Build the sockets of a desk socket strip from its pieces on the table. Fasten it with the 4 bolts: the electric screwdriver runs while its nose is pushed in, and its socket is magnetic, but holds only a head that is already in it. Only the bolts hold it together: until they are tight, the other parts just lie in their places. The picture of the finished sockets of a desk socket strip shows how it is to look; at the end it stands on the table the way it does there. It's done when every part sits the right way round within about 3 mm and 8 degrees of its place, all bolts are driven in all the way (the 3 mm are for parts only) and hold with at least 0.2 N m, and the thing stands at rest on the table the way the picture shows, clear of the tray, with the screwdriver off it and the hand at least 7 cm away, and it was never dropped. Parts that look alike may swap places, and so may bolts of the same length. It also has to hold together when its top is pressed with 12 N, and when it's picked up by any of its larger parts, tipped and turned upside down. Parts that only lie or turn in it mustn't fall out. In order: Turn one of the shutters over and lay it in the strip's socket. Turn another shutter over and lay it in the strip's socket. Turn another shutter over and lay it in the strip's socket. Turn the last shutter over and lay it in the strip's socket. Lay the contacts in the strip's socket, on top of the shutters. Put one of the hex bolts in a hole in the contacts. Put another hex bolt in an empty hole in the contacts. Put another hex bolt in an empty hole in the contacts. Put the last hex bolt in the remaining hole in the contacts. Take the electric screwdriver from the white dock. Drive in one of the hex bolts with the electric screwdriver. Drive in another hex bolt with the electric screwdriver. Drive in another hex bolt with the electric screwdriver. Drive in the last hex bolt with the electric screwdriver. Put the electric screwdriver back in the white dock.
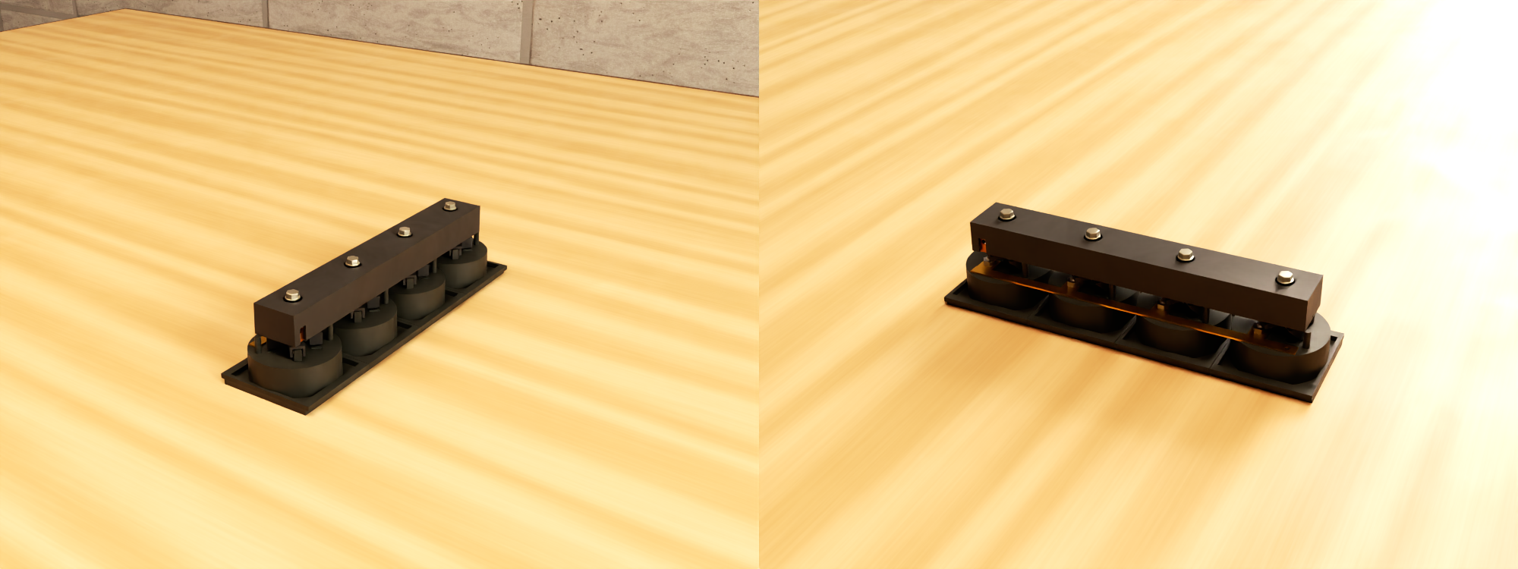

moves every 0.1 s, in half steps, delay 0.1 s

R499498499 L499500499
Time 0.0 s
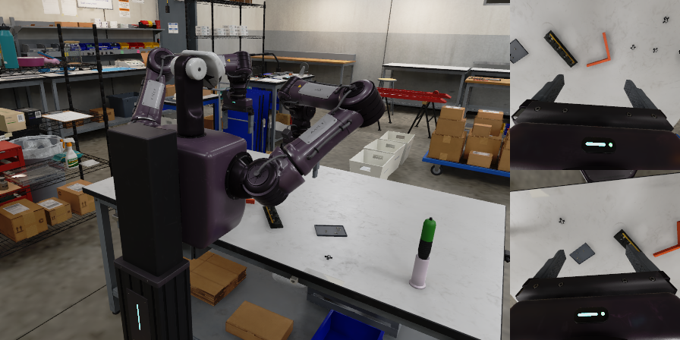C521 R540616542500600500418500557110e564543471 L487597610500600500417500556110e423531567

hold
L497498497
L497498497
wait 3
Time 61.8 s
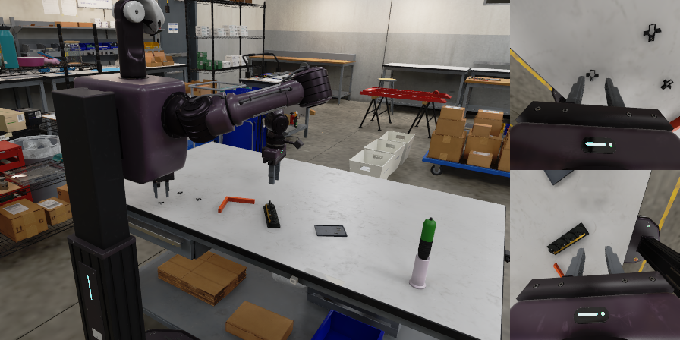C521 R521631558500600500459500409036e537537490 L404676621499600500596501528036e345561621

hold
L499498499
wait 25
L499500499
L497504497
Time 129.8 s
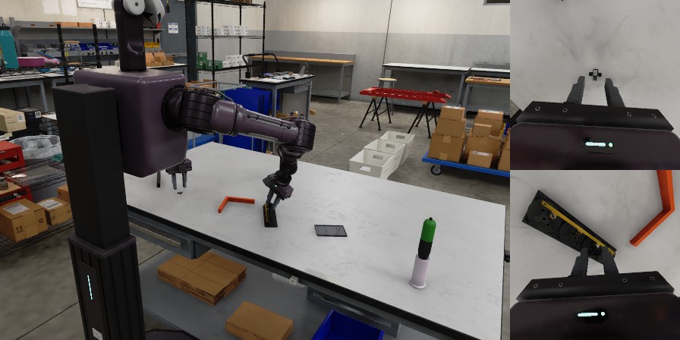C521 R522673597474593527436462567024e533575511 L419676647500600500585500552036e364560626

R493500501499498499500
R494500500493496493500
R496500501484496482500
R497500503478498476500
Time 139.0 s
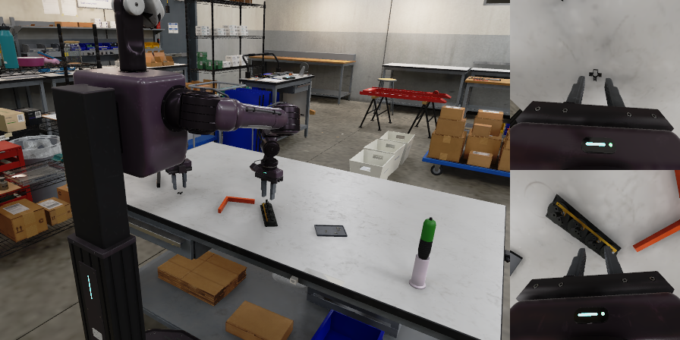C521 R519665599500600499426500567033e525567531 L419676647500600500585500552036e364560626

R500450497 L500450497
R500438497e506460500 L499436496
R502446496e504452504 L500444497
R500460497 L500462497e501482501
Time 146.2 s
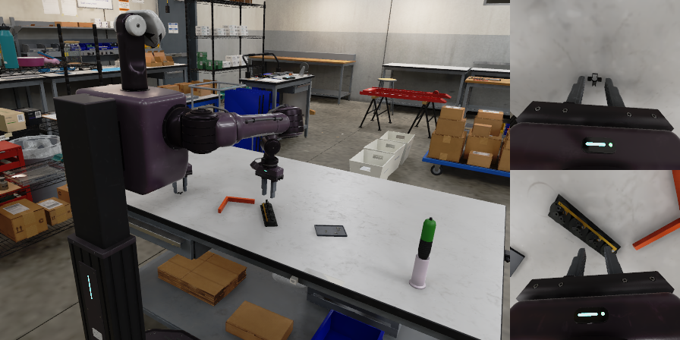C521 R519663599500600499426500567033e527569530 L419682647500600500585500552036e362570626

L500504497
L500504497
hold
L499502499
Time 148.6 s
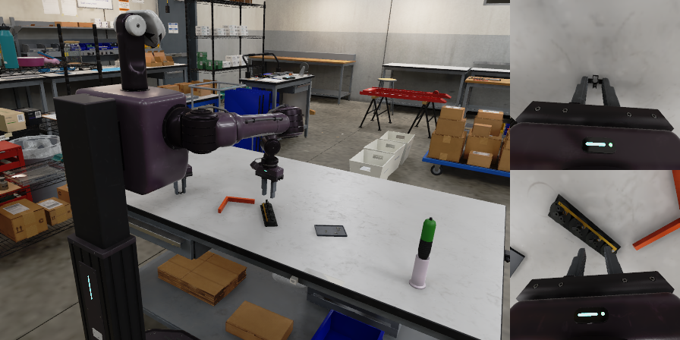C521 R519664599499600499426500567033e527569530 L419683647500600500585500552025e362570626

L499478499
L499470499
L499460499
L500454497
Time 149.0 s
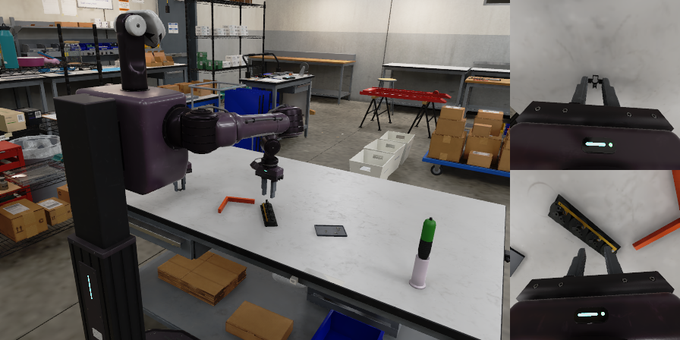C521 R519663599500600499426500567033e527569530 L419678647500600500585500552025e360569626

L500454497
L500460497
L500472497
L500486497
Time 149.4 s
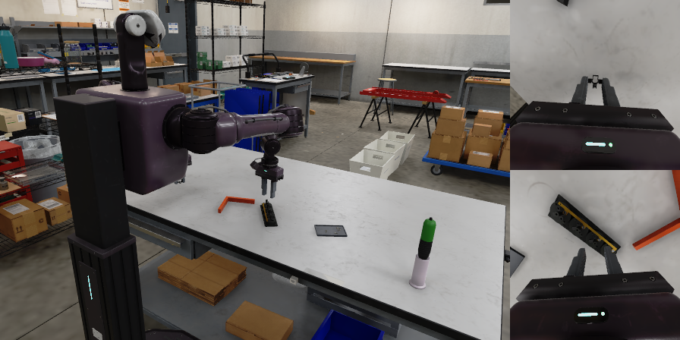C521 R519663599500600499426500567033e527569530 L419669647500600500585500552025e357565625

L501494499
hold
hold
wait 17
R496496496503496503500 L505494490497502497500
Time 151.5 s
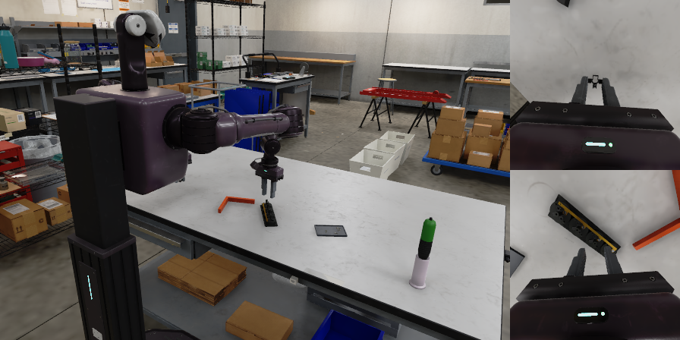C521 R519663599500600499426500567033e527569530 L419668647500600500585500552025e357564625

R490494493507490507500 L511490479495508491500
R484490485514480515500 L524482461489518480500
R471486478519470521500 L536474445483526467500
R461480476527462527500 L545470428481532455500e451504485
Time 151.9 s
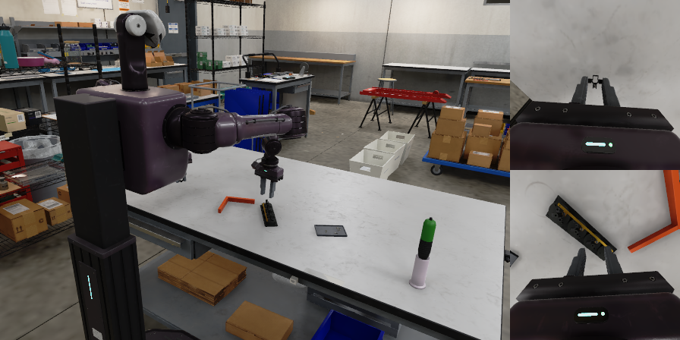C521 R517662598493600504421492560033e530569524 L422666643508600495589495546025e354564624

R456478473534454528500e533508418 L554466414479538448500
R453476473540452529500 L559460410481540441500e450514481
R453476473543454529500 L556458410483538437500
R456468476546456526500 L557452415487536436500
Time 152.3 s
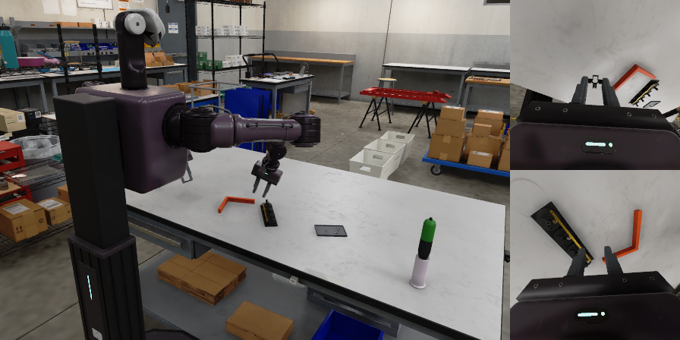C521 R507657591466591524410461521033e538572501 L436658623544586472590461521025e339567619

R456470473549458523500e509508424 L556456413490532433500
R456474473553460522500 L554456414493528430500e481528488
R457472471556464519500 L550454416494524429500
R457470471559468517500 L551454417499520428500
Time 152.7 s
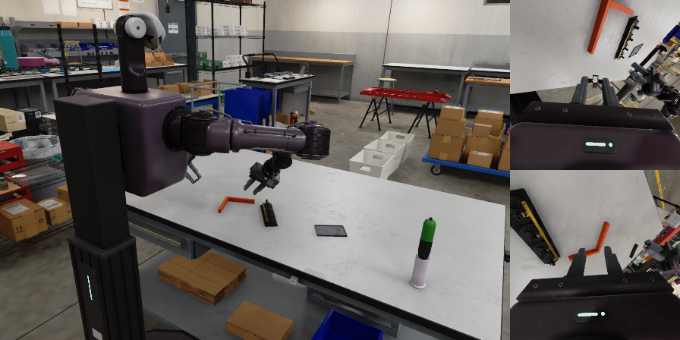C521 R497651586442570541419447475033e539574484 L448648605570554454563423506025e334573616

R456470470560470515500 L553456416500516426500
R457468471562474514500 L550458421500510435500
R459468473563478512500 L547464430501506445500
R459468470565482511500 L542474442500504459500
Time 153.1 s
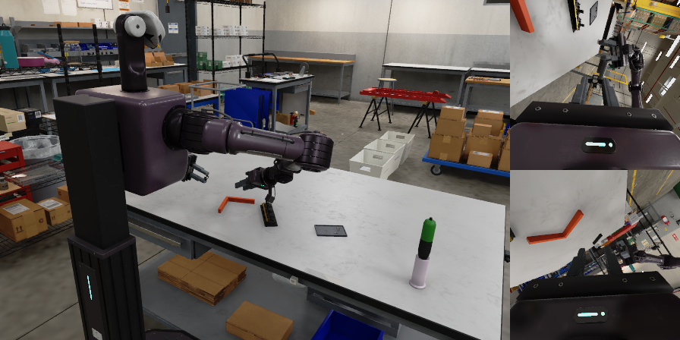C521 R488644580426541553433461437033e537577473 L459639588582515445518402501025e339583617

R459468470565486511500 L537484455500502473500
R457470477558492509500 L528490469501500486500
R457476488548494508500 L518496481e524508505
R458484498535496506500 L507500490
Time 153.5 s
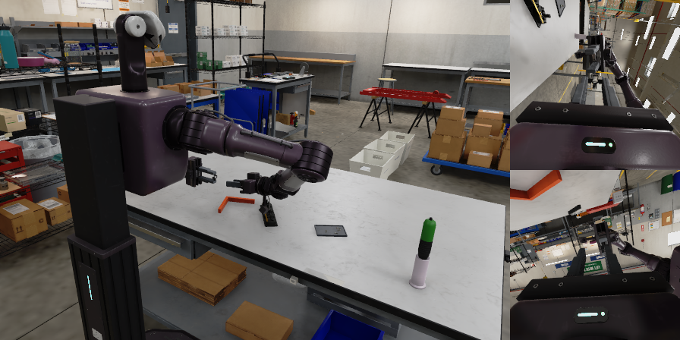C521 R480638575419513557441487420033e536581469 L467636580583501444501400500025e344589618

R464492508520500504500
R471496513507500502500
R478498509
R488498505500500500500
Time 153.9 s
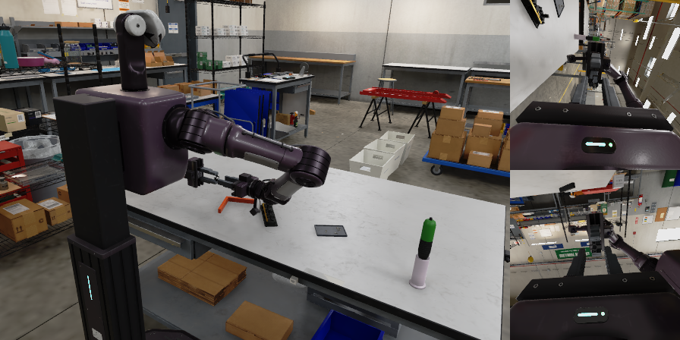C521 R472636576418500557443500418033e536585472 L468636579583501444501400500025e346589618

L499498499
hold
hold
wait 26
R496498501
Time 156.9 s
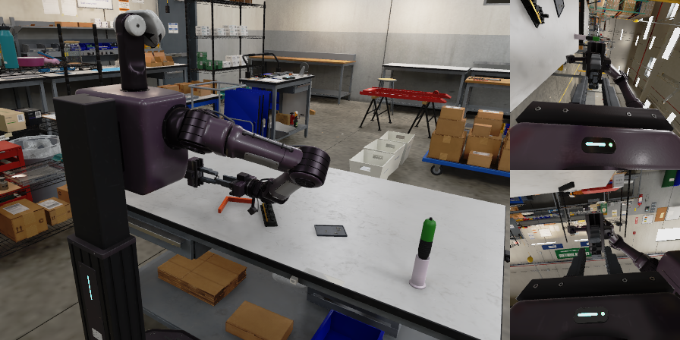C521 R471636577418500557443499418033e536585473 L468636579583501444501400500025e346588618

R491498502501498501500
R488498505
R487498507501498501500
R487498507
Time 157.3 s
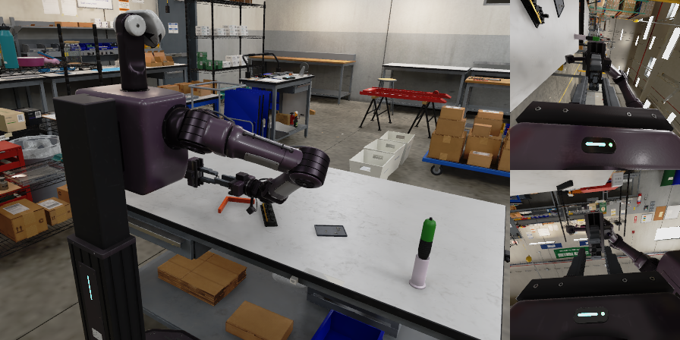C521 R469636578417499556444500417033e536586474 L468636579583501444501400500025e346588618

R488498505
R490498504
R493498501
hold
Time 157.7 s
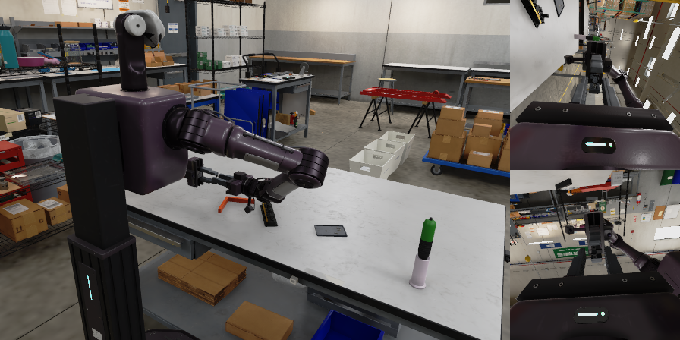C521 R467636579417499556444500417033e536587476 L468636579583501444501400500025e346588618

hold
R499498499500500500479
hold
hold
R499500499
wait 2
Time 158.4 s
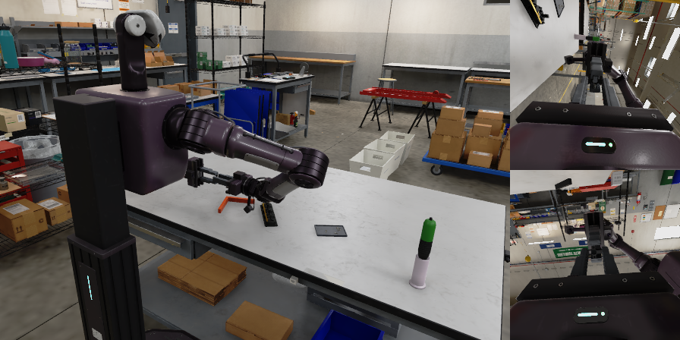C521 R467636579417499556444499417024e536587476 L468636579583501444501400500025e346588618

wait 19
L499498499500500500515
L499498499500500500511
hold
hold
hold
hold
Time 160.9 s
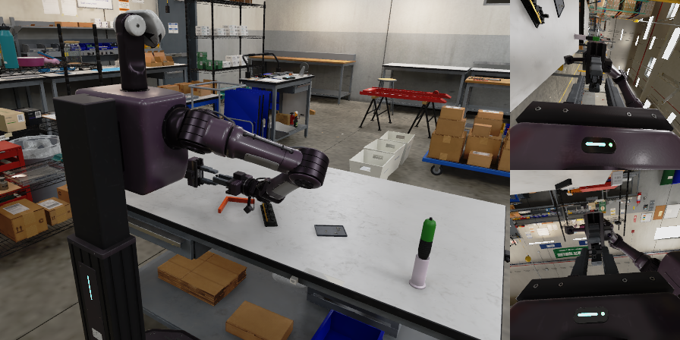C521 R467636579417499556444499417024e536587476 L468636579583501444501400500036e346588618

hold
R503498494 L491500502
R510498491501500499500 L483500508
R522502491503500492500 L472502520500500503500
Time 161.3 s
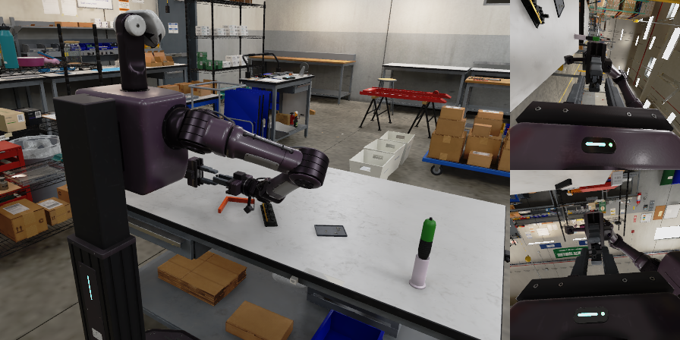C521 R468636579417499556444500417024e536587475 L467636579583501444501400500036e344588618

R531508496505500482500 L460506537501500510496
R542516505510498469500 L450512557502500520500
R547524516513496455500 L443516571503500527500
R550530527516494444500 L440522580504498534506
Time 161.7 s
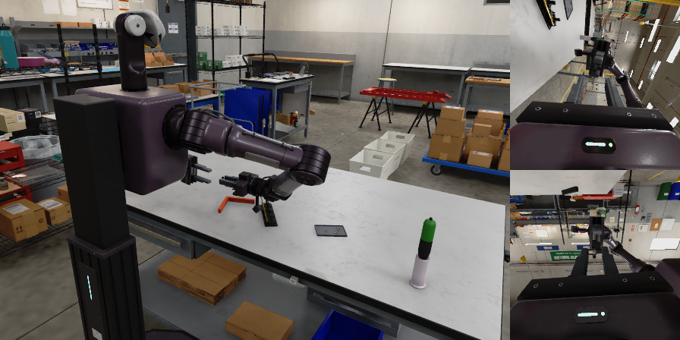C521 R476639579417511555446514417024e537582475 L458638589583510445512401499036e336581616

R551534535518490440500e511466539 L439528584507496540500
R549534536518486437500 L437526585507496543500
R551534535517484436500 L434524588507494543500
R551536535514480438500 L436524587507492543500
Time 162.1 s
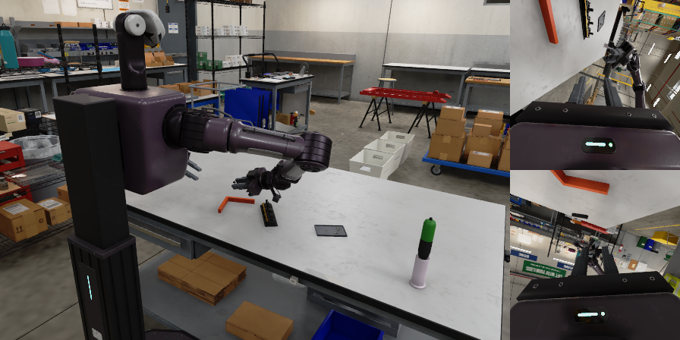C521 R486645586423536553464543417024e539576481 L446643606578533448537407496032e331574614

R551534535511476438500 L434526585510492543500
R552532533511472438500 L436526587510490543500e514472512
R554532529508468441500 L437526591510488543500
R555532531505464444500 L437528594511488541500
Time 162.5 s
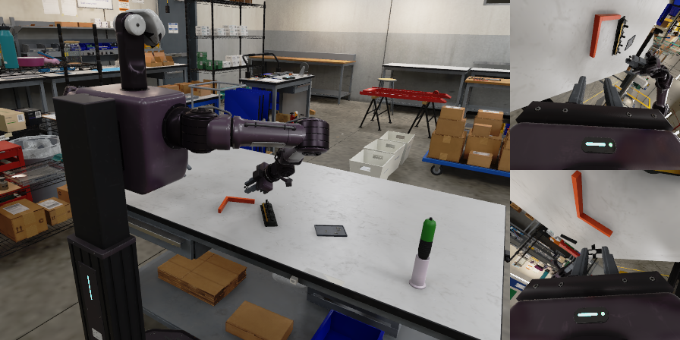C521 R498653594438564545504559420024e539569494 L431649625567559456565424496032e329568613

R554532532504462445500 L435530595511488541500
R550530530502464449500 L438526595513486540500
R547532525499466455500e473486577 L438524592514486539500e548478526
R538530517497472465500 L437524591515484540500
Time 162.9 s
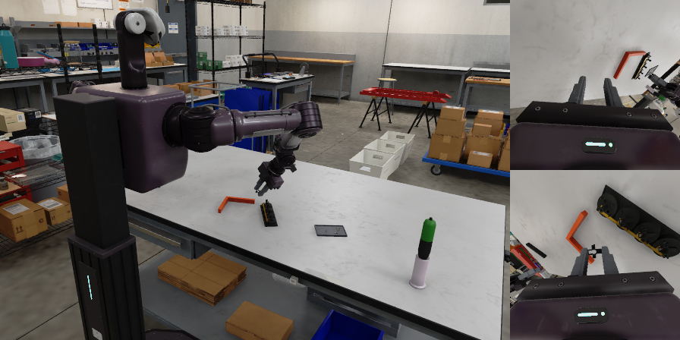C521 R511662602461587531553549431024e534561515 L415656649547582469587450499032e338563618

R525528512498480474500e480508546 L438524592517482539500
R514522506501488486500 L437524588517482539500
R506514500e495520513 L437520585518482538500
R501504499 L440520585518484535500e563508521
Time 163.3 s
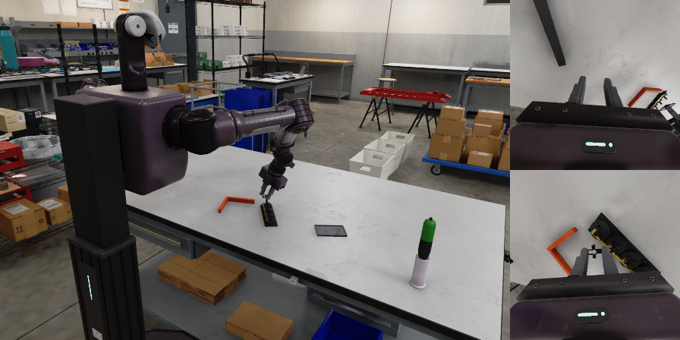C521 R516667604472593525569538438024e532562521 L402661667528594481596473507032e345563621

R500504494500500500500 L437526582520484533500
L446534569516486529500
L461532555513490520500
L475540532509494513500e545542507
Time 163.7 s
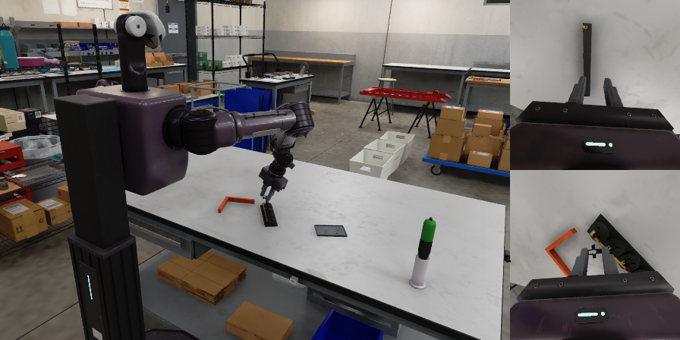C521 R516668605472593525570538439024e532565520 L389666685506600495598495517032e356565625

L488540514507498507500
L496530501
L500516497
L502506496
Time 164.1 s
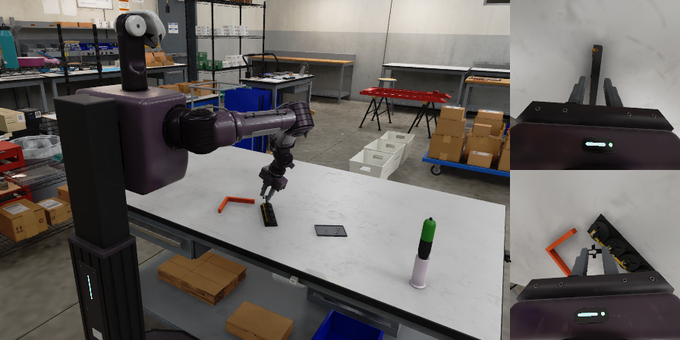C521 R516668605472593525570538439024e532565521 L385674690500600500598500520032e362572626

hold
hold
L500498497
hold
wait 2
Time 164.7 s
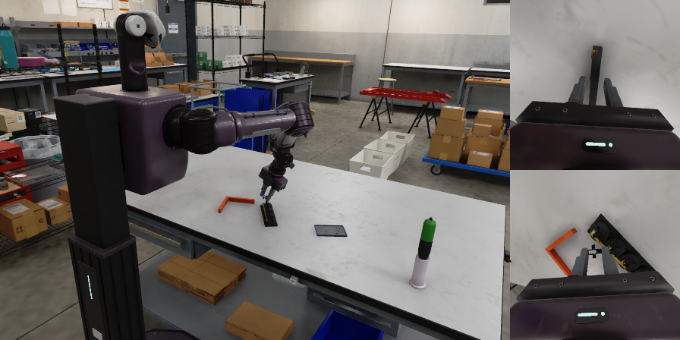C521 R516668605472593525570538439024e532565521 L386675690500600500598500519032e362572626

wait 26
R504502502
R508506509499500499500
R512510513
R515510516500500497500
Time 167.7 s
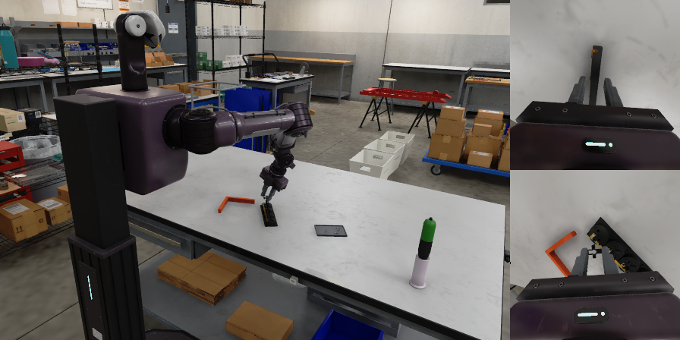C521 R518669607472593524570537439024e531566523 L386675690500600500598500519032e362572626

R511508512
R505506506
hold
hold
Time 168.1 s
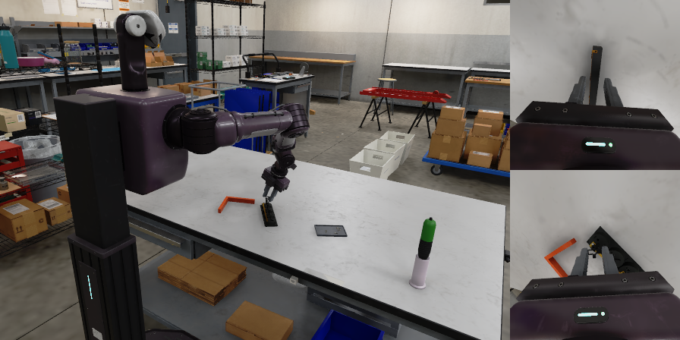C521 R519671609473593524570536439024e530567525 L386675690500600500598500519032e362572626

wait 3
R502502496
R502506496
R500508497
R500506497
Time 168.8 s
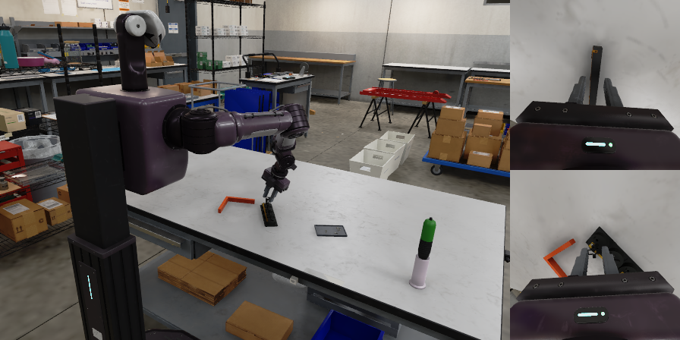C521 R519672609473593524570536439024e529568526 L386675690500600500598500519032e362572626

R499504499
R497500500
R496498501499498499500
R496498501500496497500
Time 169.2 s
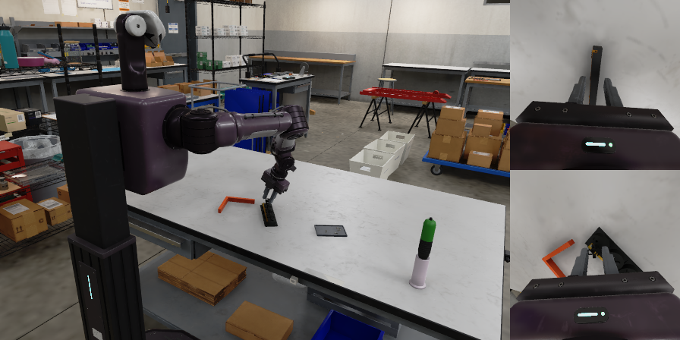C521 R519673609473593524570536439024e529568527 L386675690500600500598500519032e362572626

R496500501495496491500
R494500500487498482500
R496500501481500477500 L499498496500498500500
R496500498478498476500
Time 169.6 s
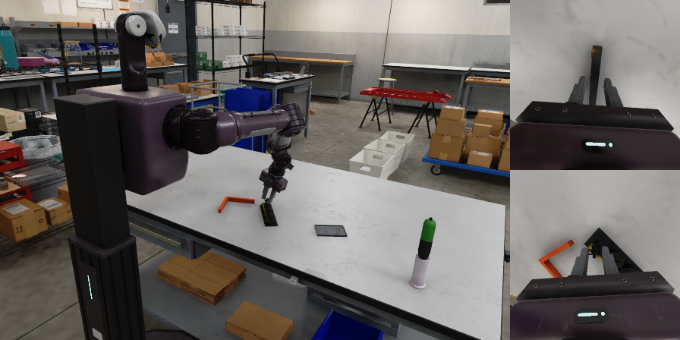C521 R518673610479596519574528439024e526567531 L386675690500600500598500519032e362572626

R496500498478498476500
R497500497481498477500e448514553
R497502497481498477500 Le514506501
R497504497
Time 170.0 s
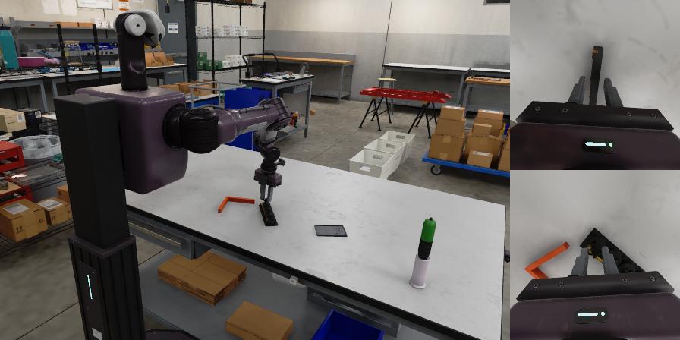C521 R517673611499600501578502437024e514567545 L386675690500600500598500520032e363572626

R497502497499498499500
R500498497
R500506494
R500508497
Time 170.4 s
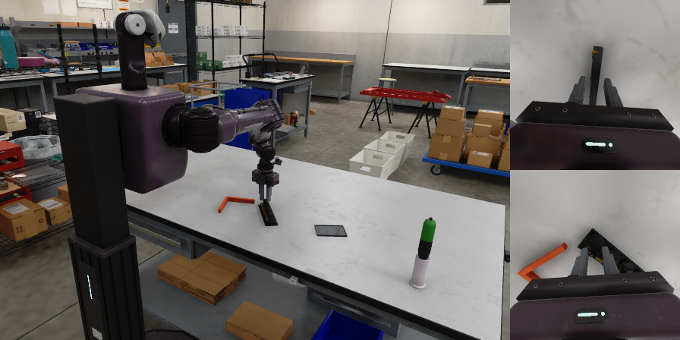C521 R517675611502600499579498438024e513568545 L386675690500600500598500520032e362572626

R499506499
R499504499
R497504497501498501500
hold
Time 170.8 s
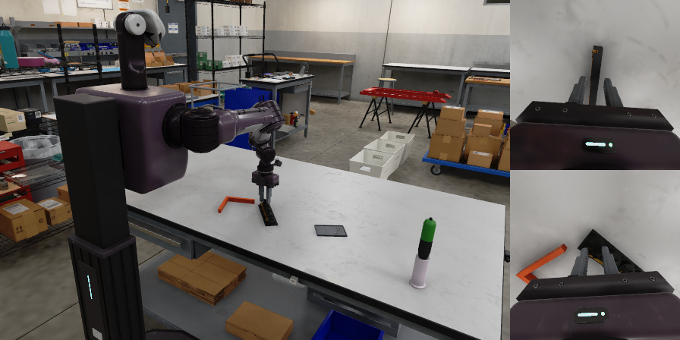C521 R517676611502600499579498438024e512569546 L385675690500600500598500520032e362573626

R499500496500498500500
R497502497
R497504497500498500500
R499502499
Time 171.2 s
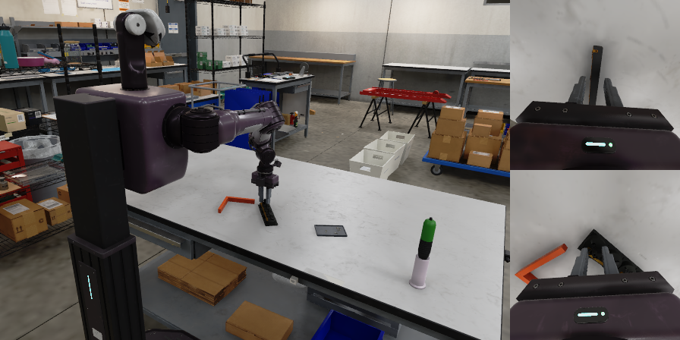C521 R516677611502600499579498439024e512569546 L386675690500600500598500520032e362572626

hold
hold
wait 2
R500500497500500500514
R500500497500500500509
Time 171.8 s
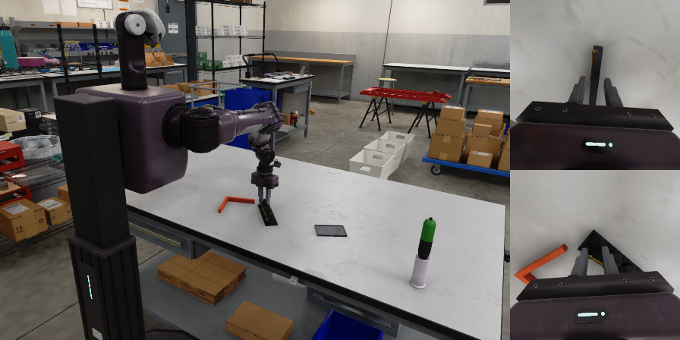C521 R516677611501600499580498440024e512570546 L386675690500600500598500520032e362573626

hold
hold
hold
hold
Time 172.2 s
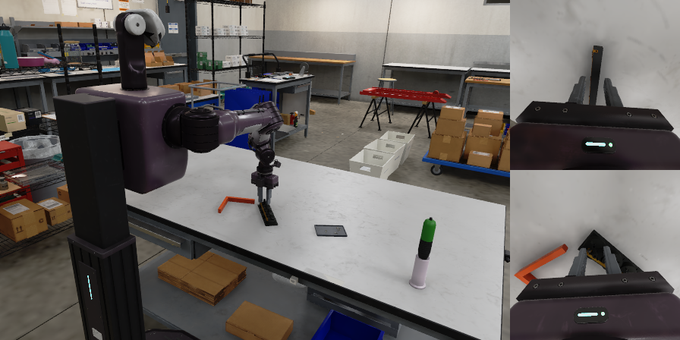C521 R516677611502600499580498440033e511570546 L385675690500600500598500520032e362573626

R499494496
R500490494
R502482496
R500472497
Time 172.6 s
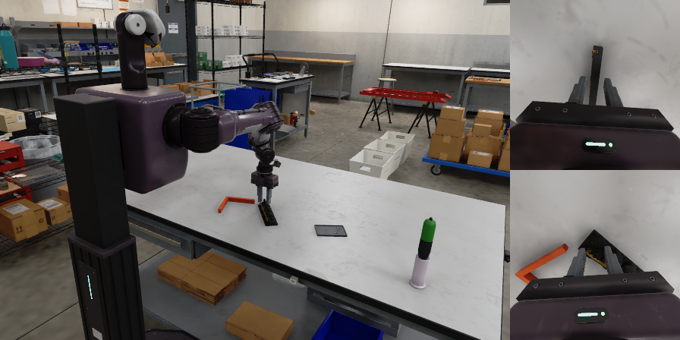C521 R516677611501600499580498440033e512569546 L385675690500600500598500520032e362572626

R499462496
R499454496
R500458494
R502470496
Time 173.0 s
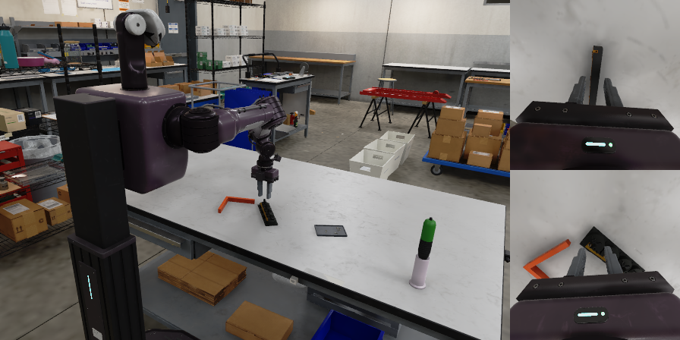C521 R516669611502600499580498440033e514564545 L386675690500600500598500520032e362572626

R500484497
R500492497
hold
hold
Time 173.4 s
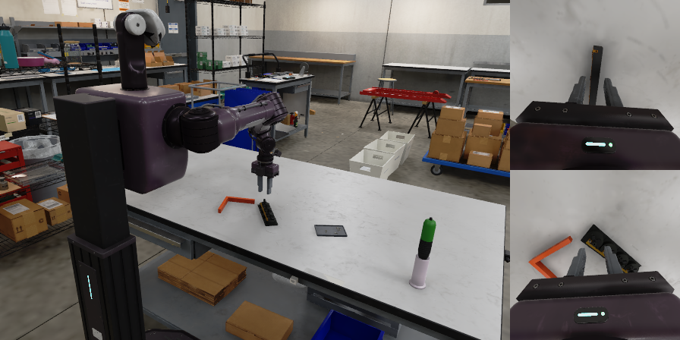C521 R516665611502600499580498440033e514562544 L386675690500600500598500520032e362573626

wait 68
L500500494
L499504496
L499510496
L500516497
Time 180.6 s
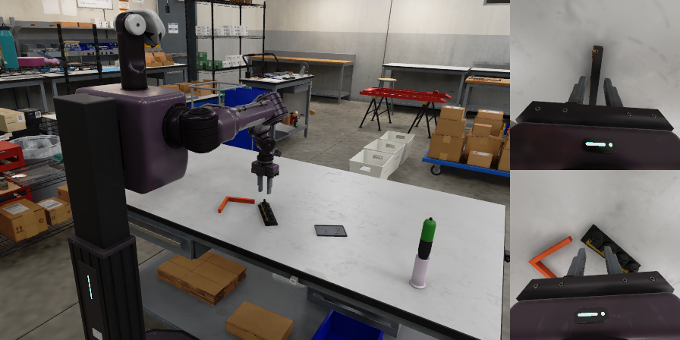C521 R516665611501600499580498440033e514562544 L385676690500600500598500520032e363573626

L499518496
L499518496
L499514496
L500510494
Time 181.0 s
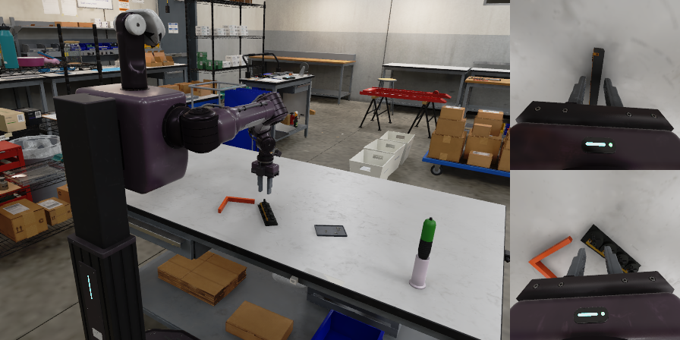C521 R516665611501600499580498440033e514562544 L385680690500600500598500520032e365576625

hold
L500500494
L499498496500500500476
hold
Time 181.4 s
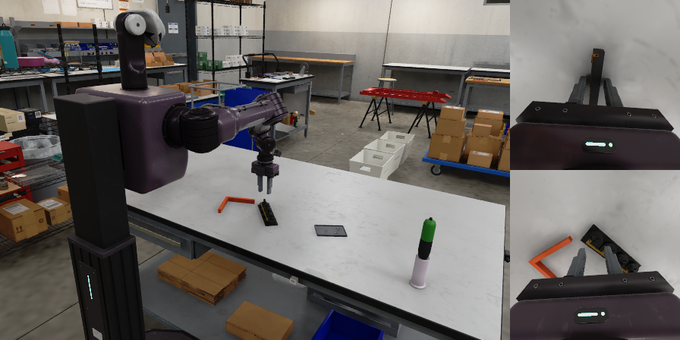C521 R516665611501600499580498440033e514562544 L385682690500600500598500520032e366577625

hold
hold
hold
hold
